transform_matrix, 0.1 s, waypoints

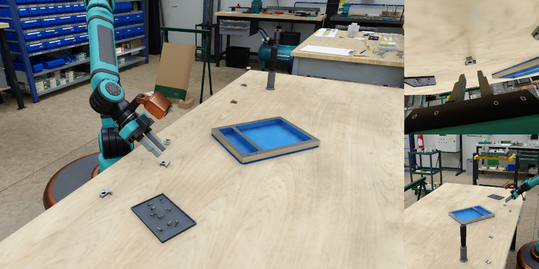R 418 -279 53, 74 1 -67, -1 100 0, 27. Base. Camera 812 -1023 518, -29 85 -44, 94 33 0
matrix: -0.674 -0.007 0.739 0.418 -0.003 1.000 0.007 -0.279 -0.739 0.002 -0.674 0.053; gripper: 0.027
base: 0.000 0.000 0.000

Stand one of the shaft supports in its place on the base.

matrix: -0.679 -0.007 0.734 0.420 -0.005 1.000 0.005 -0.278 -0.734 0.000 -0.679 0.034
